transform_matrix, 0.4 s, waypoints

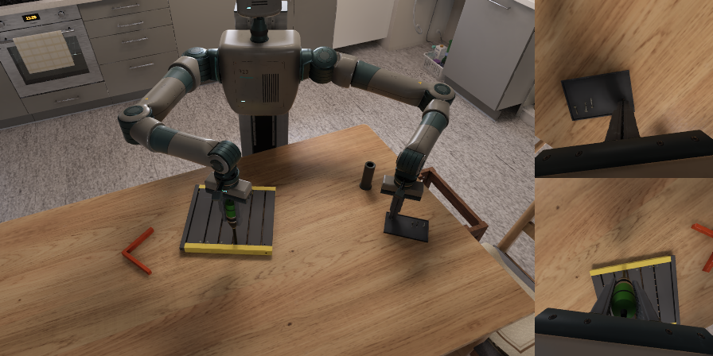R 663 -60 159, 0 0 -100, -34 -94 0, 37. L 518 490 15, 0 0 -100, -27 -96 0, 2. Base. Camera 1431 92 1114, -70 -4 -71, -4 100 -2
right matrix: 0.940 -0.343 0.000 0.663 -0.343 -0.940 0.002 -0.060 -0.001 -0.002 -1.000 0.159; gripper: 0.037
left matrix: 0.963 -0.270 0.000 0.518 -0.270 -0.963 -0.001 0.490 0.000 0.001 -1.000 0.015; gripper: 0.002
base: 0.000 0.000 0.000

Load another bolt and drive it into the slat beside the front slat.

right matrix: 0.940 -0.342 -0.004 0.663 -0.342 -0.940 0.002 -0.061 -0.004 -0.001 -1.000 0.153; gripper: 0.027
left matrix: 0.944 -0.330 0.021 0.519 -0.328 -0.942 -0.071 0.474 0.043 0.060 -0.997 0.048; gripper: 0.000
